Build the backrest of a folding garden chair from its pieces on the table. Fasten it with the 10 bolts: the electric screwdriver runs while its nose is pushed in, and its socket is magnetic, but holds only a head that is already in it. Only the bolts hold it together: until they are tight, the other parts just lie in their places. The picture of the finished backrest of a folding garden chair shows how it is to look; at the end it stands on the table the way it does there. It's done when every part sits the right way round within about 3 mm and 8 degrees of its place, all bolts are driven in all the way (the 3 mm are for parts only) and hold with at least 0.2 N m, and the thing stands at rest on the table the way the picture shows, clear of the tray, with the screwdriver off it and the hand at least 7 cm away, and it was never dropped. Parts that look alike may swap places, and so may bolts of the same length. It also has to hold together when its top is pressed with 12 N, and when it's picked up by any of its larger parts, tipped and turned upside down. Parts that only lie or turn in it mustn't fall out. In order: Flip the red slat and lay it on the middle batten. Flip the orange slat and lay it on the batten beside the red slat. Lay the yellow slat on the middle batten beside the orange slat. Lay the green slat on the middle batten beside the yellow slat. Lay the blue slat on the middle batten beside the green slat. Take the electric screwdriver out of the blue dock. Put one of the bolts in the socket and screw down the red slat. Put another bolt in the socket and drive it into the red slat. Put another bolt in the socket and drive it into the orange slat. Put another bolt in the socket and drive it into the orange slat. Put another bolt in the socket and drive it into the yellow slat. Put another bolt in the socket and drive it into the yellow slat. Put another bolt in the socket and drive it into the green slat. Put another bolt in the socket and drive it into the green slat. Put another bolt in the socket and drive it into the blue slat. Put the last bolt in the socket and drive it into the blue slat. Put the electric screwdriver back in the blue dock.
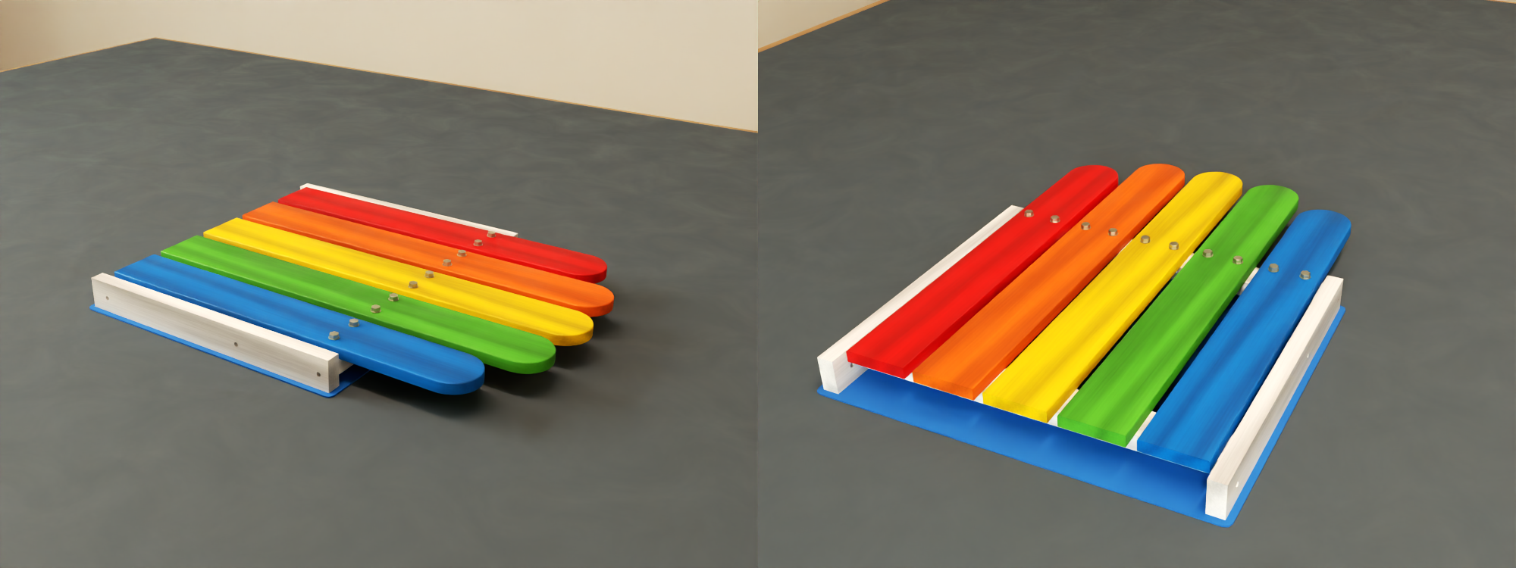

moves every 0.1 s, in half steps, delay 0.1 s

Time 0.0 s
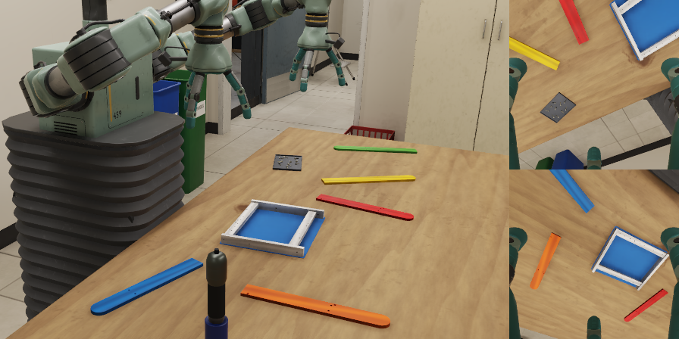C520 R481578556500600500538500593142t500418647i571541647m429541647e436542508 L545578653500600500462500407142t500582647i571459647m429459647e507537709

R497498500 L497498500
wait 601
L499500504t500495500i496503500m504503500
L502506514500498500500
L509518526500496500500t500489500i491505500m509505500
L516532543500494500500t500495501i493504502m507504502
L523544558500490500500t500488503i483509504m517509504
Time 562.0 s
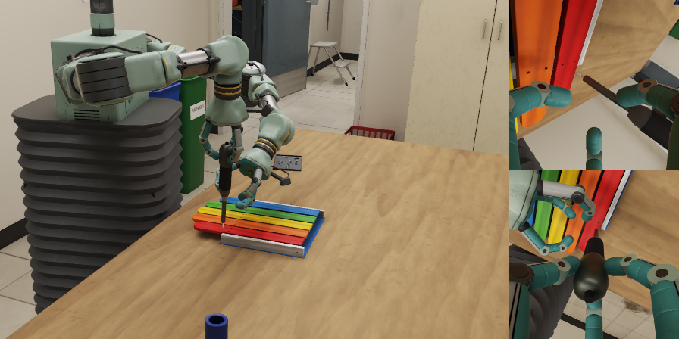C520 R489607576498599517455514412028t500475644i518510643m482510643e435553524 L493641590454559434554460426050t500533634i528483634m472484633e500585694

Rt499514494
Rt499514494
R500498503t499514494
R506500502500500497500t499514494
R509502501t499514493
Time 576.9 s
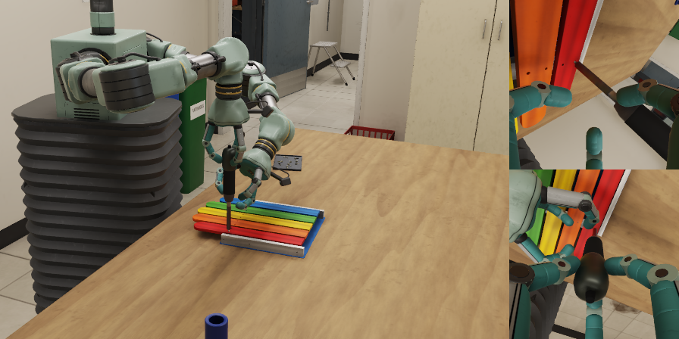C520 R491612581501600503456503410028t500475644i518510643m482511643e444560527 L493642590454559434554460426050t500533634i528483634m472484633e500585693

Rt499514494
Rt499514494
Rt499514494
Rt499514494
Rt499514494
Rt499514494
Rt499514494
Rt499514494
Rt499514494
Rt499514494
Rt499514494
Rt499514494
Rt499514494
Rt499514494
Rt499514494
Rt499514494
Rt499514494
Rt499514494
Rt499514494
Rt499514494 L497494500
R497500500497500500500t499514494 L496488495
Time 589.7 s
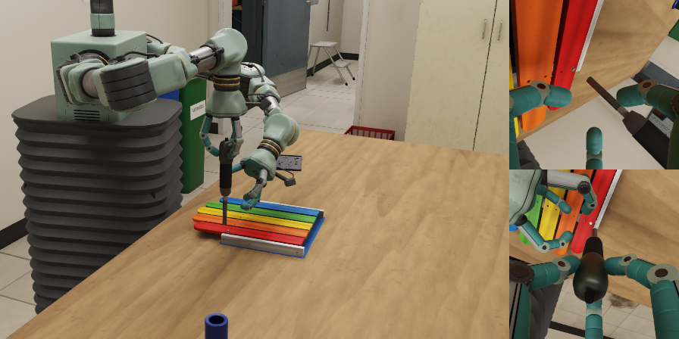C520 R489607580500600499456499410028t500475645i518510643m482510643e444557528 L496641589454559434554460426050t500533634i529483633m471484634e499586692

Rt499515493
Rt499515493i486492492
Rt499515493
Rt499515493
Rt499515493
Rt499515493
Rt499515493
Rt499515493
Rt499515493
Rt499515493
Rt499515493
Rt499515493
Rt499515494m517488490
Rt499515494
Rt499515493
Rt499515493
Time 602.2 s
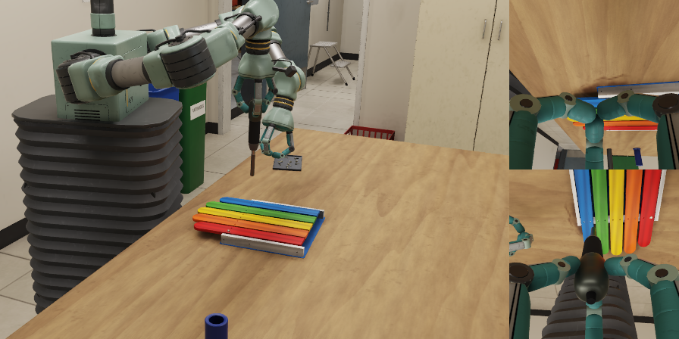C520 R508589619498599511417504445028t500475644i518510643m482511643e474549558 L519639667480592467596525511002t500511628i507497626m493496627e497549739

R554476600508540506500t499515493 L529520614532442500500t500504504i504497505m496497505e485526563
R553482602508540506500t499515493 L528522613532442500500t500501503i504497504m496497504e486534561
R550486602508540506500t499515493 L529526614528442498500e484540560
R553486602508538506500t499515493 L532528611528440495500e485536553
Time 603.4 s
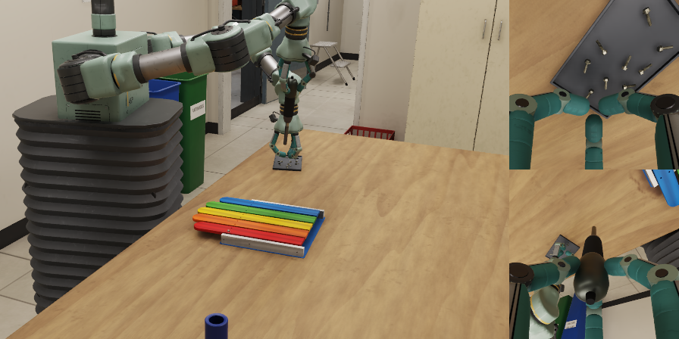C520 R530584660496597523400497495028t500475644i518510643m482510643e487549596 L536657721504600501541497591012t500514633i512493632m488493633e488564764

R495496497501500498500t499515493 L499514504
Rt499515493
Rt499515493
Rt499515493
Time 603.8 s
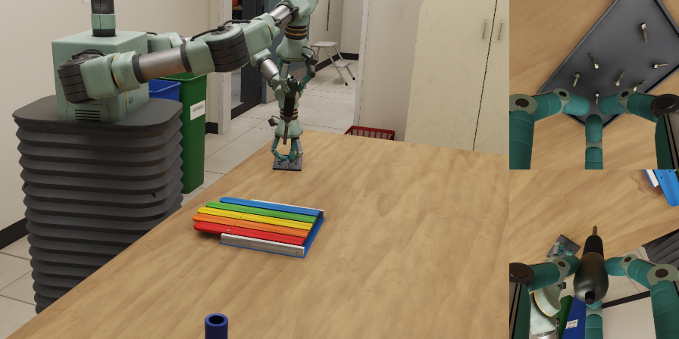C520 R530584660497597524400498495028t500475644i518510643m482510643e487549596 L536660723505600503538495592012t500514633i512493632m488493633e488566763

Rt499515493
Rt499515493
Rt499515493
Rt499515493
Rt499515493i486492493
Rt499515494
Rt499515494
Rt499515493
Rt499515493
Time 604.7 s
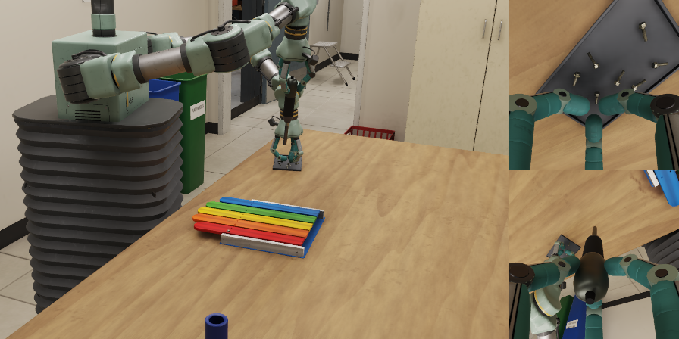C520 R530584660497597524400498495028t500475644i518510643m482510643e487549596 L536660723505600503538495592012t500514633i512493632m488493633e488565763

Rt499515493
Rt499515493
Rt499515493
Rt499515493
Rt499515493
Rt499515493
Rt499515493
Rt499515493
Rt499515493
Rt499515493
Rt499515493
Rt499515493
Rt499515493
Rt499515493
Rt499515493
Rt499515493
Rt499515493
Rt499515493
Rt499515493
Rt499515493
Rt499515493
Rt499515493 L498498499501498498500
Rt499515493 L501502498502496497500
Rt499515493 L504508498503494495500
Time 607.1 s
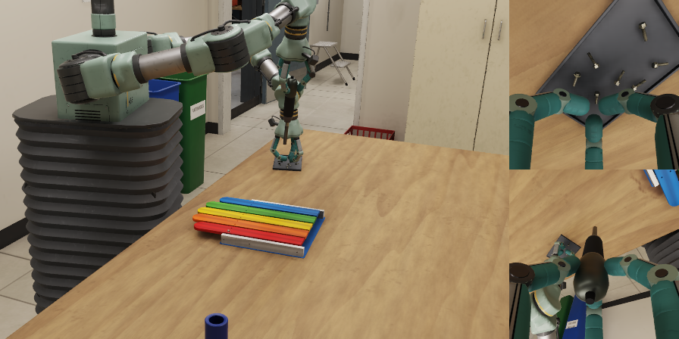C520 R530584660497597524400498495028t500475644i518510643m482510643e487549596 L536660723505600503538495592012t500514633i512493632m488493633e488566763

Rt499515493 L504514498502492494500
Rt499515493 L502514497502494494500
Rt499515493 L501514498
Rt499515493 L498510499501498498500
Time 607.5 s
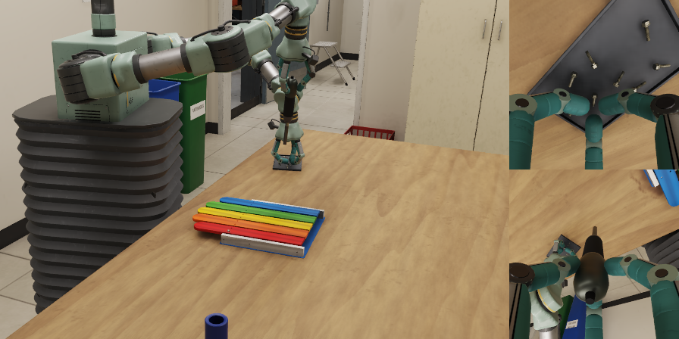C520 R530584660497597524400498495028t500475644i518510643m482510643e487549596 L538663723508600505534493594012t500514633i512493632m488493633e489567762

Rt499515493 L497508500
Rt499515493
Rt499515493 L497500498
Rt499515493
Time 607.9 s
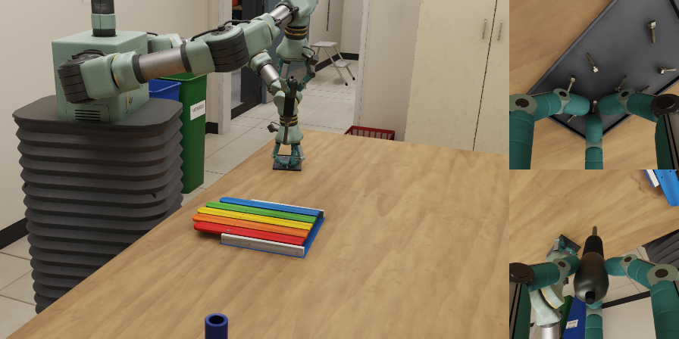C520 R530584660497597524400498495028t500475644i518510643m482510643e487549596 L538665723508600505533492594012t500514633i512493632m488493633e489568762

Rt499515493
Rt499515493m518488489
Rt499515493
Rt499515493 Lt500494500i496502501m505503500
Rt499515493
Rt499515493 Li496502500
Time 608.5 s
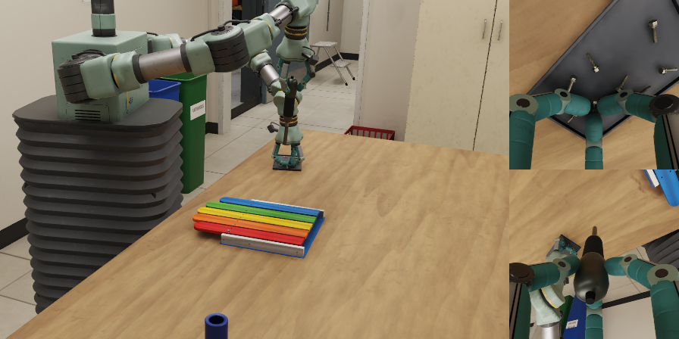C520 R530584660497597524400498495028t500475644i518510643m482511643e487549596 L537665723508600505533492594005t500510633i510495633m491495633e489568762

Rt499515493 Lt500495500i495502500m505503500
Rt499515493 L498496499i495503500
Rt499515493 L498494499t500499499i499500499m501501499
Rt499515493 L497490500t500497497i496502496m504503496
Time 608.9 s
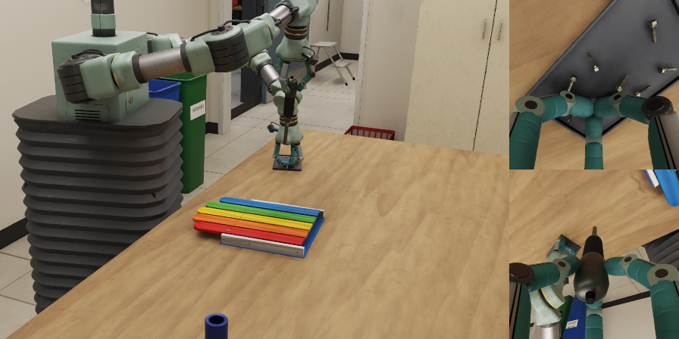C520 R530584660497597524400498495028t500475644i518510643m482511643e487549596 L537664723508600505533492594000t500507634i507496634m493496634e489568762

Rt499515493 L497484500t500496496i495503495m505503495
Rt499515493 L497472500m506504496
Rt499515493 L497464498m506504496
Rt499515493 L497462498
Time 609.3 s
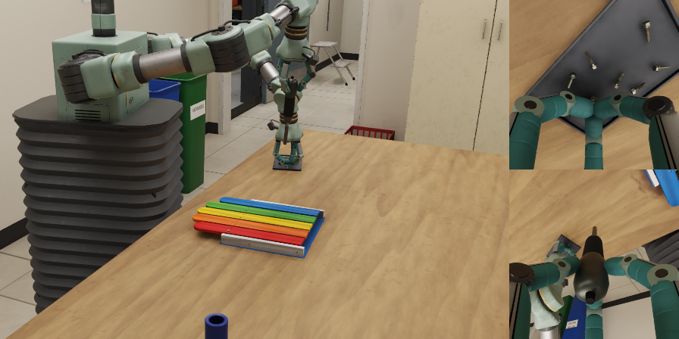C520 R530584660497597524400498495028t500475644i518510643m482511643e487549596 L538661723509600505533492594000t500507633i507496633m494496633e489566763

Rt499515493 L497466498
Rt499515493 L498476499
Rt499515493
Rt499515493
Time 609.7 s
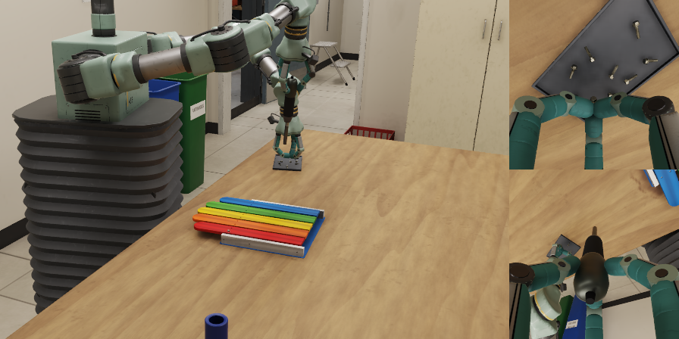C520 R530584660497597524400498495028t500475644i518510643m482511643e487549596 L538657723508600505533492594000t500507633i507496633m494496633e488564764

Rt499515493 L497494498
Rt499515493i487491492
Rt499515493
Rt499515493
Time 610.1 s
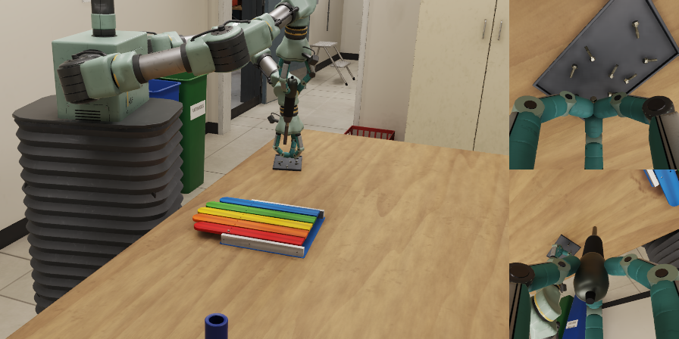C520 R530584660497597524400498495028t500475644i518510643m482511643e487549596 L537656723508600505533492594000t500507633i507496633m494496633e488563764

Rt499515493i486492493
Rt499515493
Rt499515493
Rt499515493
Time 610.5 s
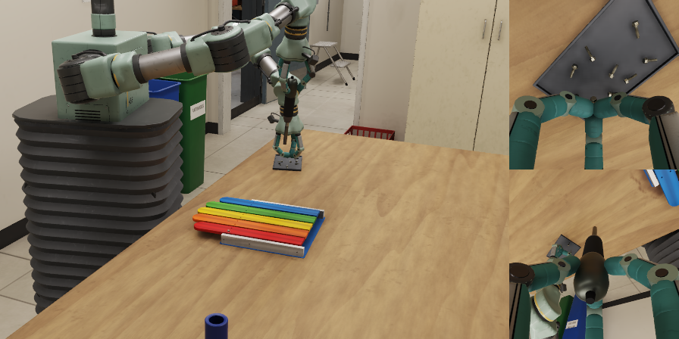C520 R530584660497597524400498495028t500475644i518510643m482511643e487549596 L537656723508600505533492594000t500507633i507496633m494496633e488563764

Rt499515493
Rt499515493
Rt499515493
Rt499515493
Rt499515493
Rt499515493
Rt499515493
Rt499515493
Rt499515493
Rt499515493 L497494500500504500500
Rt499515493 L497490498500510500500
Rt499515493i486493492 L496484495500526500500
Rt499515493 L494480491498548499500
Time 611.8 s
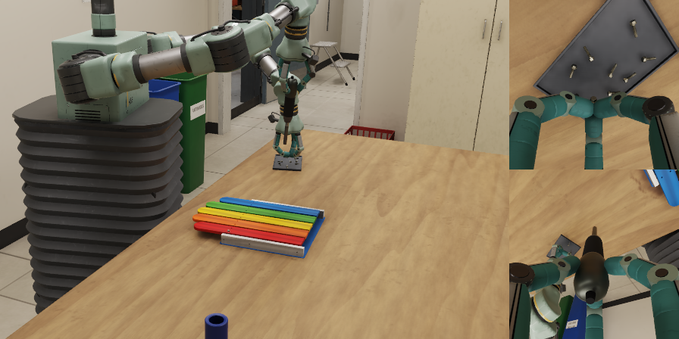C520 R530584660497597524400498495028t500475644i518510643m482511643e487549596 L537656723509600504539493592000t500507633i507496633m494496633e488563764

Rt499515493 L495476487498576499500
Rt499515493i486493493m517487489 L494476481498602496500
Rt499515493 L495476477499622494500
Rt499515493 L490478473499632492500
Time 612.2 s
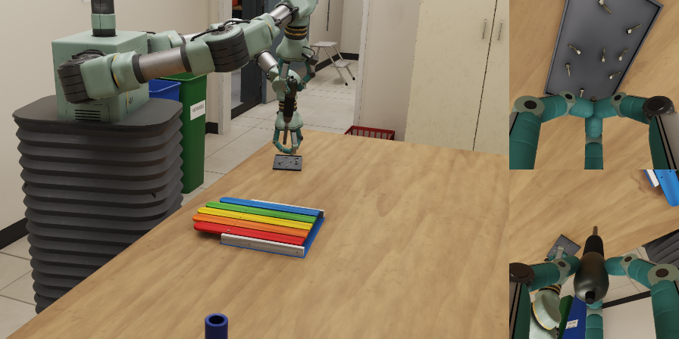C520 R530584660497597524400498495028t500475644i518510643m482511643e487549596 L537652720511599498582492557000t500507633i507496633m494496633e486561766

Rt499515493 L491478471498638486500e488506516
Rt499515493 L489476467496638482500
Rt499515493 L488474462493638475500
Rt499515493 L485470455488636469500t500496498
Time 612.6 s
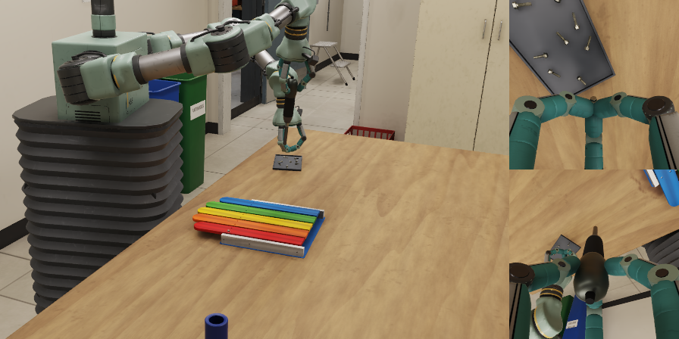C520 R530584660497597524400498495028t500475644i518510643m482511643e487549596 L535648714513598485596483477000t500507633i507496633m494496633e483561770

Rt499515493 L483468448485634460500
Rt499515493 L481466440480630452500
Rt499515493 L479468433478624445500
Rt499515493 L477470429475618438500e480534525
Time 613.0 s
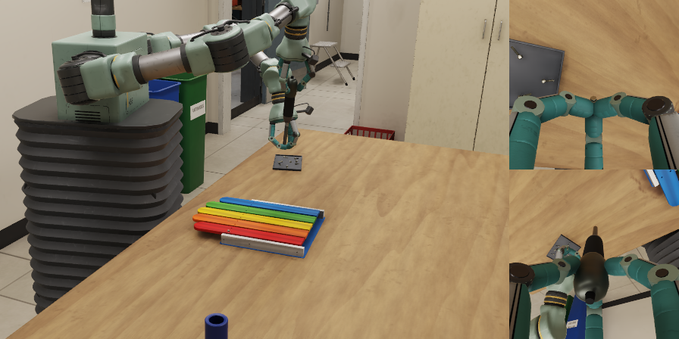C520 R530584660497597524400498495028t500475644i518510643m482511643e487549596 L533643703518590461542457420000t500507633i507495633m494496633e479564776

Rt499515493 L476474427473610431500
Rt499515493 L477478422471600423500
Rt499515493 L478480421470590422500
Rt499515493 L479486419470578422500e489590505
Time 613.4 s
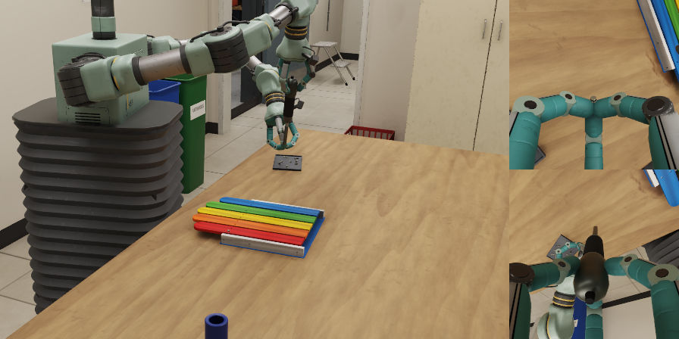C520 R530584660497597524400498495028t500475644i518510643m482511643e487549596 L529639689520573434467442426000t500507633i507495633m494496633e475573780

Rt499515493 L482492421472566429500
Rt499515493 L488500430476548441500
R497498498t499515493 L491506440484532457500
Rt499515493 L496508458490516476500t500496497i494504495
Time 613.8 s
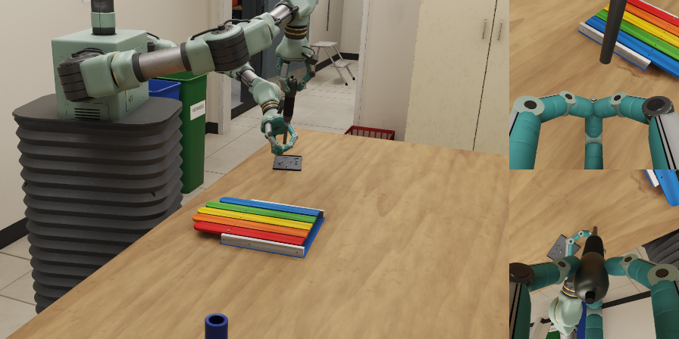C520 R530584660497597524400498495028t500475644i518510643m482511643e487549596 L527638676519554418426454452000t500507633i507495633m494496633e475587778

Rt499515493 L499504474
Rt499515493 L498502486
Rt499515493
Rt499515493
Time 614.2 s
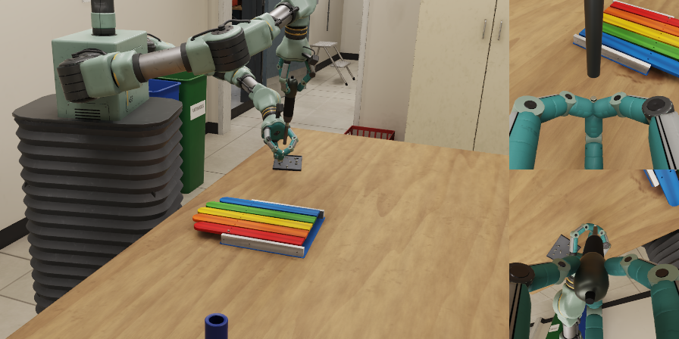C520 R530584660497597524400498495028t500475644i518510643m482511643e487549596 L528639673519551416422456455000t500507633i507495633m494496633e476589777

Rt499515493
Rt499515493
Rt499515493
Rt499515493
Rt499515493
Rt499515493
Rt499515493
Rt499515493
Rt499515493
Rt499515493
Rt499515493
Rt499515493
Rt499515493
Rt499515493
Rt499515493
Rt499515493
Rt499515493
Rt499515493
Rt499515493
Rt499515493
Rt499515493
Rt499515493
Rt499515493
Rt499515493
Rt499515493
Rt499515493
Rt499515493
Rt499515493
Rt499515493
Rt499515493
Rt499515493
Rt499515493
Rt499515493
Rt499515493
Rt499515493
Rt499515493
Rt499515493 L498494496498502499500
Rt499515493 L499488494
Rt499515493 L500480490497500498500
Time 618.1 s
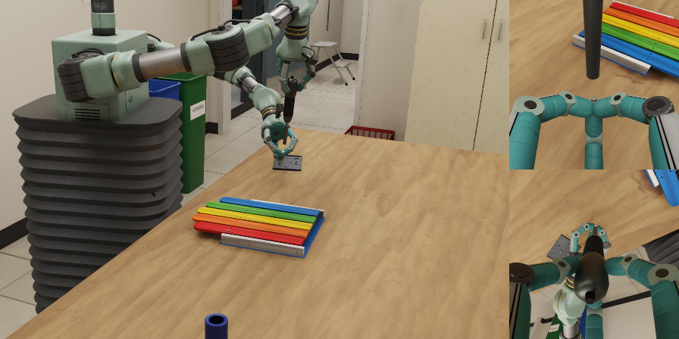C520 R530584660497597524400498495028t500475644i518510643m482511643e487549596 L528639672519551416422456456000t500507633i507495633m494496633e476590776

Rt499515493 L501472488497500498500
Rt499515493 L499472487497500498500
Rt499515493 L500474490
Rt499515493 L499480492
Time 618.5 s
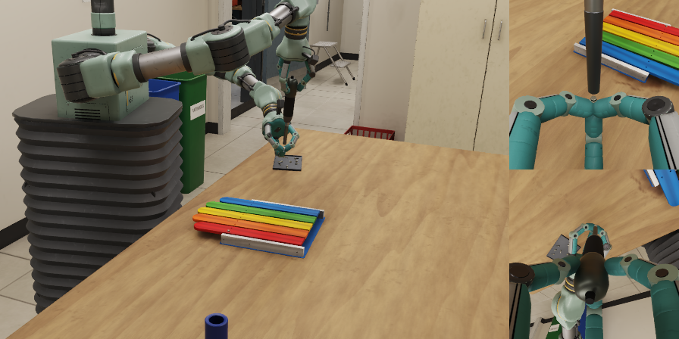C520 R530584660497597524400498495028t500475644i518510643m482511643e487549596 L528634671520549415421456457000t500507633i507495633m494496633e476588776

Rt499515493 L499482494
Rt499515493
Rt499515493 L497490498
Rt499515493 L497494498
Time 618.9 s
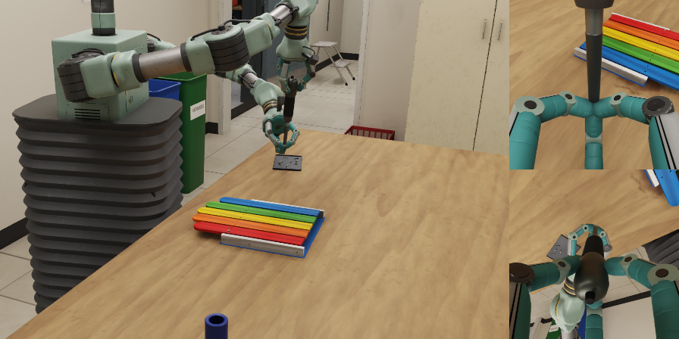C520 R530584660497597524400498495028t500475644i518510643m482511643e487549596 L528633670519549415421456457000t500507633i507495633m494496633e477587776

Rt499515493
Rt499515493
Rt499515493
Rt499515493
Rt499515493
Rt499515493
Rt499515493
Rt499515493
Rt499515493
Rt499515493
R496498495t499515493
R497498493t499515493
R498500489t499515493
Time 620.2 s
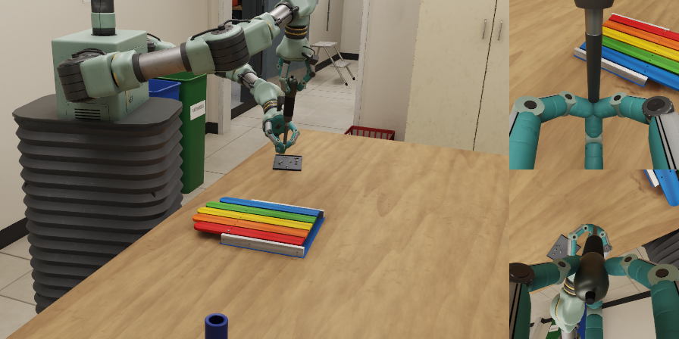C520 R530584660497597524400498495028t500475644i518510643m482511643e487549596 L529632670520549415421456457000t500507633i507495633m494496633e477587776

R498500489t499515493
R498500489t499515493
R499500492500488497500t499515493
R497498493502472494500t499515493
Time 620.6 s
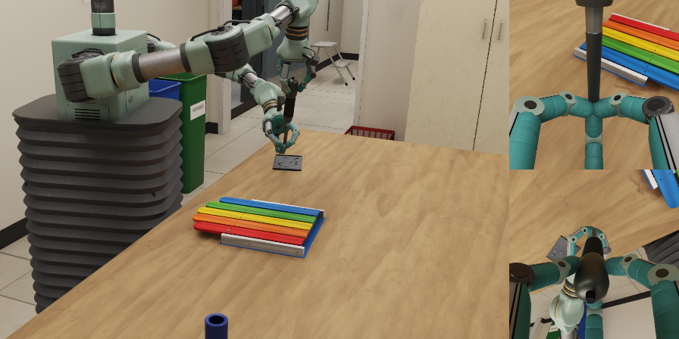C520 R531584658497597524400498495028t500475644i518510643m482511643e487549594 L529632670520549415421456457000t500507633i507495633m494496633e477587776

R497496498501460491500t499515493
R496496499503454490500t499515493i486492493
R496496502503454490500t499515493
R495498504504454491500t499515493
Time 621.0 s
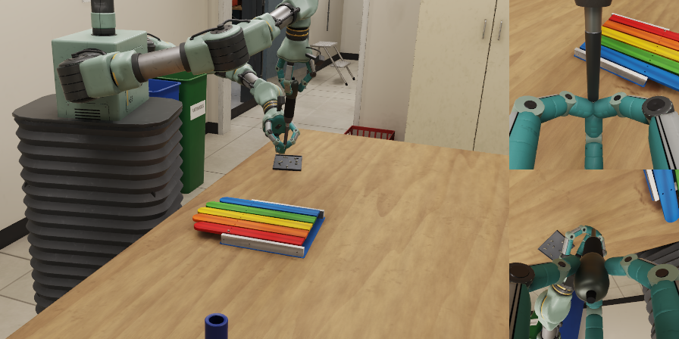C520 R531584658496597524404503471028t500475644i518510643m482511643e487548594 L529632670520549415421456457000t500507633i507495633m494496633e477587776

R496498502504456491500t499515493
R494498501503456490500t499515493
R496496499503456490500t499515493
R497496498503454490500t499515493
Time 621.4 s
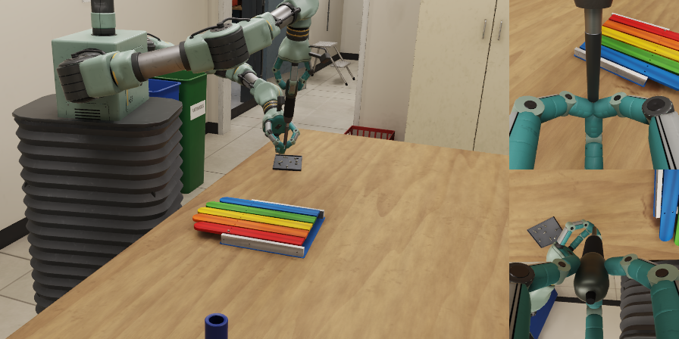C520 R531584659495597525416509447028t500475644i518510643m482511643e487547595 L529633670520549415421456457000t500507633i507495633m493496633e477587776

R497498498504454491500t499515493
R497498498504454491500t499515493 Lm506504495
R497498498503456492500t499515493
R497498498501456491500t499515493
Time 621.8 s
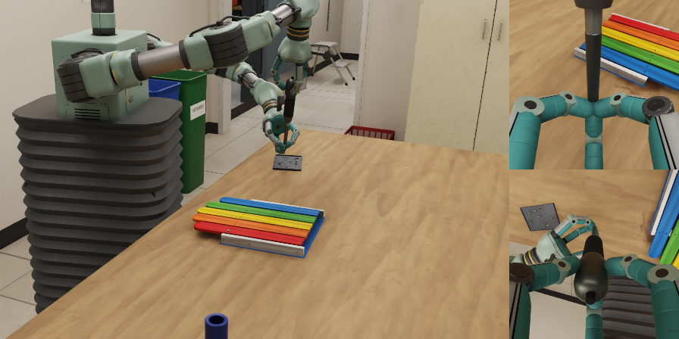C520 R531584659494597525435515425028t500475644i518510643m482511643e486546595 L529632670520549415421456457000t500507633i507495633m493496633e477587776

R497498498503456490500t499515493
R497498498503456490500t499515493 Lt500495497
R498498496503468492500t499515493 Li493505495
Rt499515493 Li493505494m507504494
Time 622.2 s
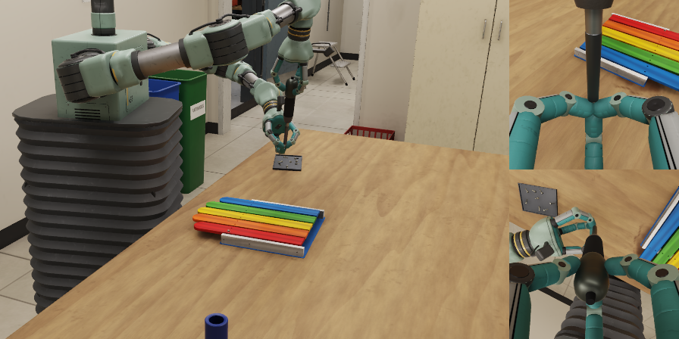C520 R531584658493597524459519411028t500476644i518510643m482511643e486545596 L528632670520549415421456457000t500507633i507495633m493496633e477587776

R497498498t499515493
Rt499515493 Lt500495496
Rt499515493
Rt499515493e493476510
Rt499515493
